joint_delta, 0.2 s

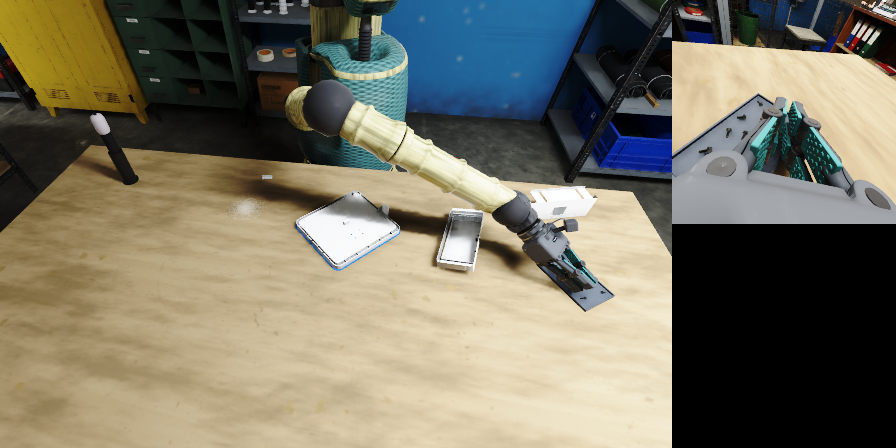R joints 122 9 52 91 -139 -29 100, 933 199 43, 78 44 -44, 49 -87 0, 6. Torso joints 302. Base. Camera 1205 -485 750, -65 21 -73, 32 95 -1

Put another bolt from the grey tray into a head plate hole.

R532491484496537520492494 B500500500
